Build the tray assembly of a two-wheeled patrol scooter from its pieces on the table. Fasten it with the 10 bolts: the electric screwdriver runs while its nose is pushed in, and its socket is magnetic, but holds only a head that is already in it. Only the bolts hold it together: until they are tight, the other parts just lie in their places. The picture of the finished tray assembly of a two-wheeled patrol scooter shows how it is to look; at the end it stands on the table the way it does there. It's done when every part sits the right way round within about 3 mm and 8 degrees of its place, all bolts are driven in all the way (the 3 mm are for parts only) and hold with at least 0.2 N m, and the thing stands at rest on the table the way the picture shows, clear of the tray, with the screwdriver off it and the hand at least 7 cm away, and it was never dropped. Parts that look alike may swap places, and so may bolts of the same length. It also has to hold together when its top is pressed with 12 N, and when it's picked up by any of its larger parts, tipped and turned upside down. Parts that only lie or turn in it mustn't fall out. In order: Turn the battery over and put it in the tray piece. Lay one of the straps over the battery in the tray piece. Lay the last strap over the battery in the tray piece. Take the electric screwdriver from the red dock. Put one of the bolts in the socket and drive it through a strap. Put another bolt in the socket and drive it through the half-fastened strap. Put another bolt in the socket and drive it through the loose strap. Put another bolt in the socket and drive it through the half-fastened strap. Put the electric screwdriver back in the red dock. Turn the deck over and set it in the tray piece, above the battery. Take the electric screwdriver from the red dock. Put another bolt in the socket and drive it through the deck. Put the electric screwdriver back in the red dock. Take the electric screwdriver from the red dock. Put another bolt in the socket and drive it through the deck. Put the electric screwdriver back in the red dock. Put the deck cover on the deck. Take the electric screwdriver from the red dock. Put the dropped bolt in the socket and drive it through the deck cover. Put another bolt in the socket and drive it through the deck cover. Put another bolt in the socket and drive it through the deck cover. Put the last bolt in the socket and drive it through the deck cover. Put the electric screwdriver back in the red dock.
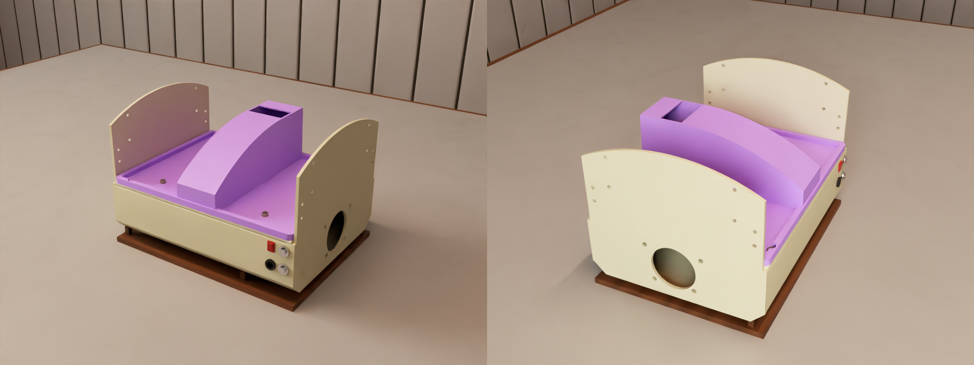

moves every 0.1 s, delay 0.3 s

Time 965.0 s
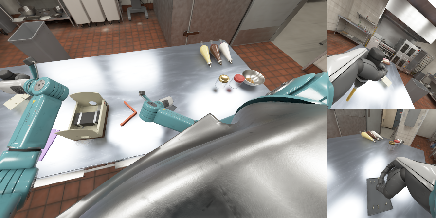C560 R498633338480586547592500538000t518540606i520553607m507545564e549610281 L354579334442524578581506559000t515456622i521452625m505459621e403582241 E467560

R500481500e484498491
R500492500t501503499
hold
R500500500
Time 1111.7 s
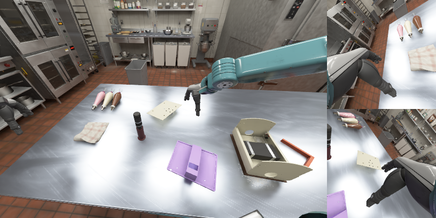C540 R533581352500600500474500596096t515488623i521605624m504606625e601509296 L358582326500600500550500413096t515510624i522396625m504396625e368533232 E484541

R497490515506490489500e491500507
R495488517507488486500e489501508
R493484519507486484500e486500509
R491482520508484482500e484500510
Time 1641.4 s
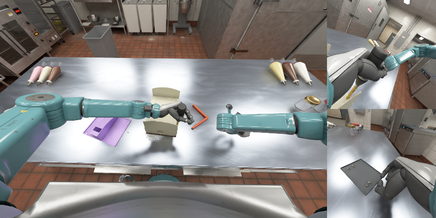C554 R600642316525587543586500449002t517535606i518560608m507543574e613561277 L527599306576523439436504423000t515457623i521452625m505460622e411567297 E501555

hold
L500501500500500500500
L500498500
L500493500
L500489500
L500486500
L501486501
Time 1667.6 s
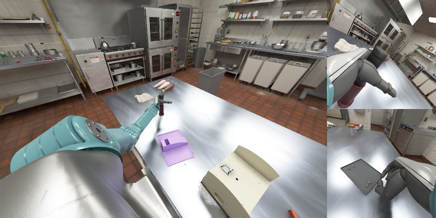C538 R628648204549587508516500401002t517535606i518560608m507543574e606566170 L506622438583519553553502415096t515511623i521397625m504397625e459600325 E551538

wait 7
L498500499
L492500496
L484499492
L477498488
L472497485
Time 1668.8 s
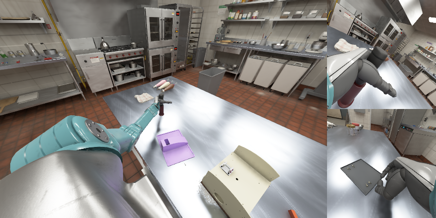C538 R628648204549587508516500401002t517535606i518560608m507543574e606566170 L506622438583519553553502415096t515511623i521396625m504395625e458600325 E551538

L469496483
L468494482
L470491483
L474486485
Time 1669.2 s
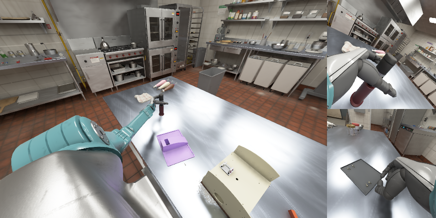C538 R628648204549587508516500401002t517535606i518560608m507543574e606566170 L497621433583519553553502415096t515511623i521396625m504395625e447602320 E551538

L481475489
L490467493
L497469497
L500477499e485486506
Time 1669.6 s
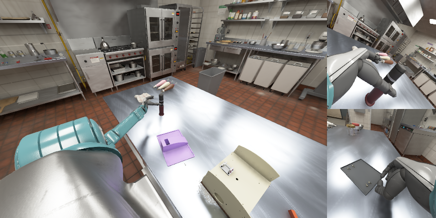C538 R628648204549587508516500401002t517535606i518560608m507543574e606566170 L484617426583519553553502415096t515511623i521396625m504395625e431601313 E551538

L500488500
hold
hold
hold
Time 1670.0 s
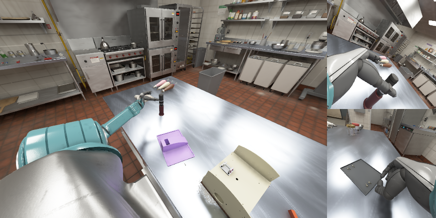C538 R628648204549587508516500401002t517535606i518560608m507543574e606566170 L481605424583519553553502415096t515511623i521396625m504395625e422595314 E551538

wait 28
L501502501
L502508502498500503500
L504515502495500506500
L505521502495500507500
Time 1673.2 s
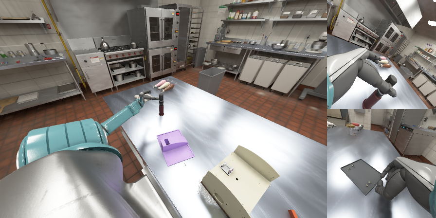C538 R628648204549587508516500401002t517535606i518560608m507543574e606566170 L481604424583519553553502415096t515511623i521396625m504395625e421594314 E551538

L504524502496501507500
L503523502497501504500
L502517501
L501510500
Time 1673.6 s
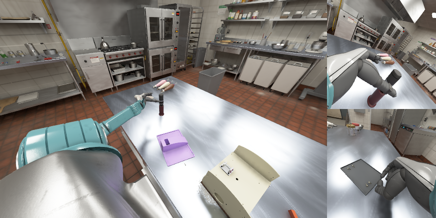C538 R628648204549587508516500401002t517535606i518560608m507543574e606566170 L483611425581528551553502415096t515511623i521396625m504395625e421593317 E551538

hold
hold
hold
hold
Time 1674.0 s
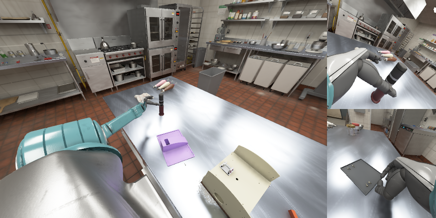C538 R628648204549587508516500401002t517535606i518560608m507543574e606566170 L483618425581531550552501415096t515511623i521396625m504395625e424594317 E551538

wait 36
L501500501
L509501505
L518504511499499499500
L525506515
L527505516499500500500
L528505517e529497518
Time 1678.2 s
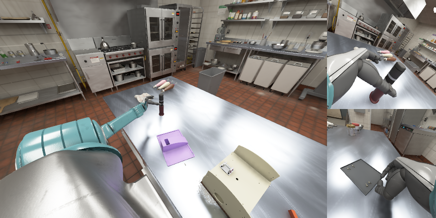C538 R628648204549587508516500401002t517535606i518560608m507543574e606566170 L486618427581531550552501415096t515511623i521396625m504395625e426595318 E551538

L529506518t500495501i500504501m500502500
L526505515t500492501i500507501m500507500
L520504511m500510500
L514503509t500495500i500504500m500505500
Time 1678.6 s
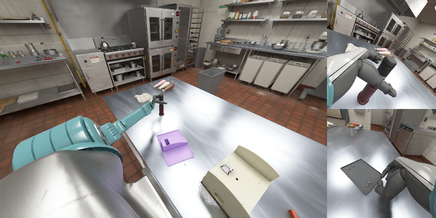C538 R628648204549587508516500401002t517535606i518560608m507543574e606566170 L498621434581531550552500415096t515511624i521396625m504395625e438596325 E551538

L511502507t500499500m500499500
L508501503t500491501i500505501m500502500
L503500501t501477501i500514501m500509500
Lt502465498i499522501m500513500
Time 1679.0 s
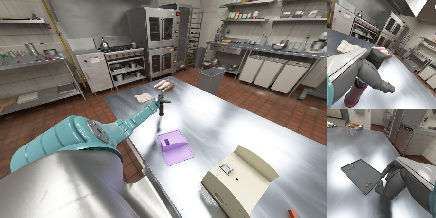C538 R628648204549587508516500401002t517535606i518560608m507543574e606566170 L506622439581531550553500415083t515502625i521404626m504403625e450595329 E551538

Lt501474498i499516500
Lt499521499i500488499m500495500
Lt498535499
Lt499517500i501498500m500503500
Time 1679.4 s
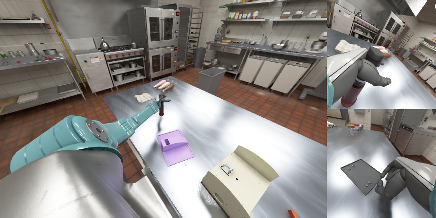C538 R628648204549587508516500401002t517535606i518560608m507543574e606566170 L507622439581531550553500415044t516476625i520422627m504413625e453595330 E551538

Lt500508499i500498499m500505500
Li500499499
Li500498499m500505500
hold
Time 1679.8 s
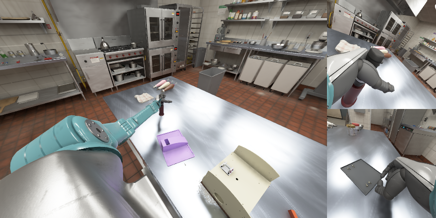C538 R628648204549587508516500401002t517535606i518560608m507543574e606566170 L507622439581531550553500415072t515499625i521413627m504411626e453595330 E551538

Li500503500m500505500
Li500503500m500505500
Li500503500m500506500
Li500503500m500506500
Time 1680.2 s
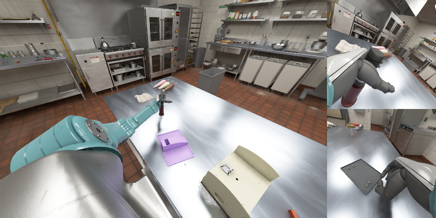C538 R628648204549587508516500401002t517535606i518560608m507543574e606566170 L507622439581531550553500415073t515502625i521411626m504417626e452595330 E551538

Li500504500m500506500
Lm500506500
Li500504500m500506500
Li500504500m500506500
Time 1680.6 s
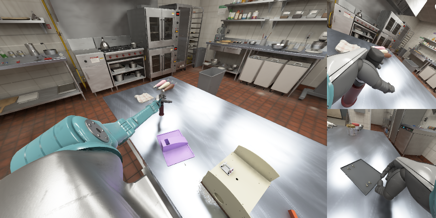C538 R628648204549587508516500401002t517535606i518560608m507543574e606566170 L507622439581531550553500415067t515502625i521415626m504424626e452595330 E551538

Li500504500m500506500
Li500505500m500506500
Li500505500m500506500
Li500506500m500506500
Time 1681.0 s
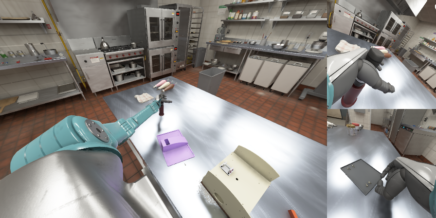C538 R628648204549587508516500401002t517535606i518560608m507543574e606566170 L507622439581531550553500415061t515502625i521420626m504432626e452595330 E551538

Li500506500m500506500
Li500506500m500506500
Li500506500m500506500
Li500507500m500506500
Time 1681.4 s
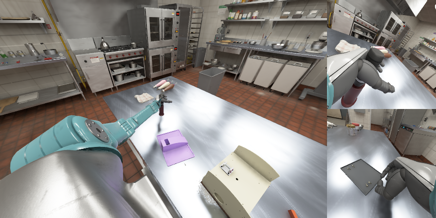C538 R628648204549587508516500401002t517535606i518560608m507543574e606566170 L507622439581531550553500415054t515502625i521427626m504439626e452595330 E551538

Li500507500m500506500
Li500507500m500504499
Li500507500
Li500507500
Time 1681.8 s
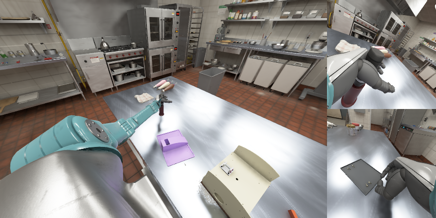C538 R628648204549587508516500401002t517535606i518560608m507543574e606566170 L507622439581531550553500415046t515502625i521435626m504447626e452595330 E551538

Li500507499
Lt500501500i500507499
Lt500493501i500506498m500502499
Lt501477500i499512494m501507496
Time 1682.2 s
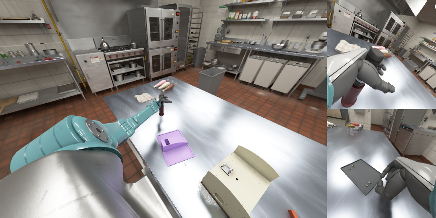C538 R628648204549587508516500401002t517535606i518560608m507543574e606566170 L507622439581531550553500415041t515502625i521443626m504450625e452595330 E551538

Lt502460497i498519489m501511494
Lt502459493i499520488m501512493
Li499511493m500507496
Lt503473487i498514493m500506498
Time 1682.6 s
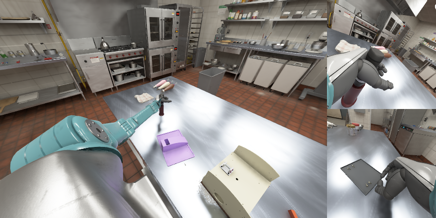C538 R628648204549587508516500401002t517535606i518560608m507543574e606566170 L507622439581531550553500415018t516488625i520455621m505454623e452595330 E551538

Lt503473487i498515492
Li498516491
Lt505472487i498515490
Lt505471487i498515490
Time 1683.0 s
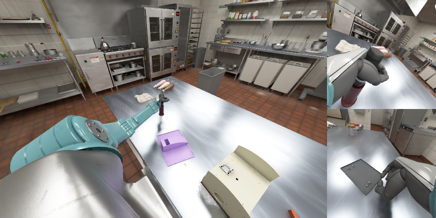C538 R628648204549587508516500401002t517535606i518560608m507543574e606566170 L507622439581531550553500415000t515470623i520463619m505463619e453595330 E551538

Lt506470487
Li498516489
hold
hold
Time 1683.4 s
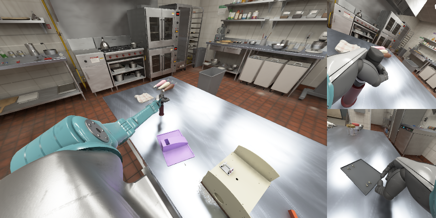C538 R628648204549587508516500401002t517535606i518560608m507543574e606566170 L507622439581531550552500415000t514470622i519464619m505464619e452595330 E551538

Li497517488
hold
hold
Lt504482495i499510494m500501500
Lt500498500i500501500m500501500
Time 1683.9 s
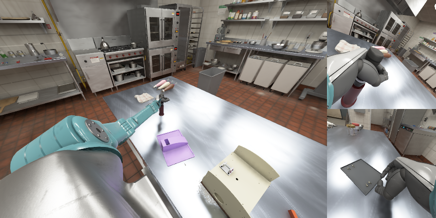C538 R628648204549587508516500401002t517535606i518560608m507543574e606566170 L507622439581531550552500415000t514470622i519464619m505464619e452595330 E551538

Lt500501500i500499500m500499500
Lt500501500m500498500
Lt500501499i500501499m500496500
Lt500501500i500499500m500496501
Lt500506500i501485502m500485503
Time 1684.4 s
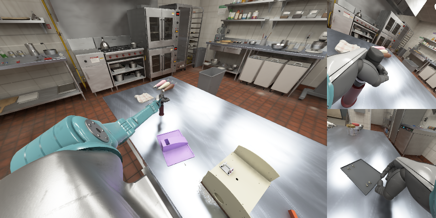C538 R628648204549587508516500401002t517535606i518560608m507543574e606566170 L507622439581531550552500415000t515472623i519460621m505464619e452595330 E551538

Lt500512501i502470503m500478504
Lt501519501i502465502m500470505
Lt501519500i501475502m499479503
Lt501508501i500489502m499484502
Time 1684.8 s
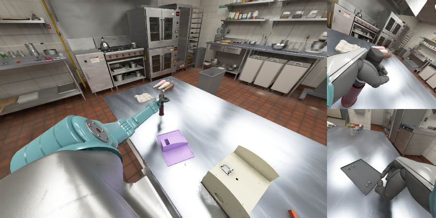C538 R628648204549587508516500401002t517535606i518560608m507543574e606566170 L507622439581531550553500415002t514475623i520458621m505457620e452595330 E551538

Lt500499501
Lt500494501
Lt500495500
hold
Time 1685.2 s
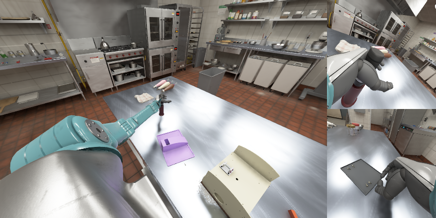C538 R628648204549587508516500401002t517535606i518560608m507543574e606566170 L507622439581531550553500415052t515494624i521424624m505429624e452595330 E551538

Lt500498500
Lt500499500
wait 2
L499500499
L497499497
L496499496
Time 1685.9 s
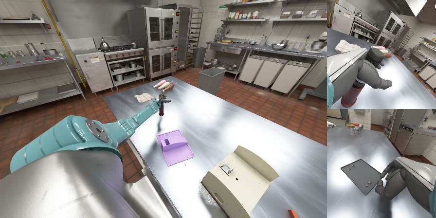C538 R628648204549587508516500401002t517535606i518560608m507543574e606566170 L507622439581531550553500415050t515489625i521423626m504424625e452595330 E551538

L500500498t500499500
L504501501t500498500
Lt500497500
Lt500496500
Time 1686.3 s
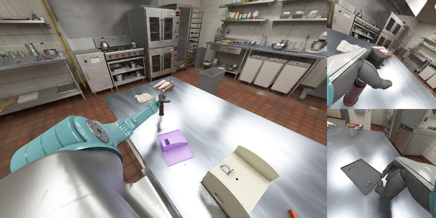C538 R628648204549587508516500401002t517535606i518560608m507543574e606566170 L506622438581531550553500415050t515489625i521423626m504424625e451595329 E551538

Lt500496500
hold
hold
hold
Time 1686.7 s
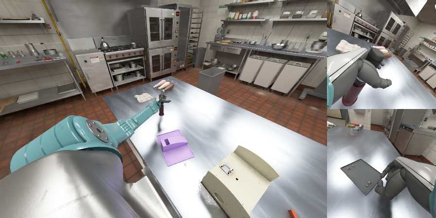C538 R628648204549587508516500401002t517535606i518560608m507543574e606566170 L507622438581531550553500415047t515485625i521423626m504424625e452595329 E551538

Lt500497500i500504500m500503500
Lt500495500i500505500m500505500
Li500506500
Lt500495500i500506500m500505500
Lt500495500i500506500m500505500
Lt500495500i500506500m500505500
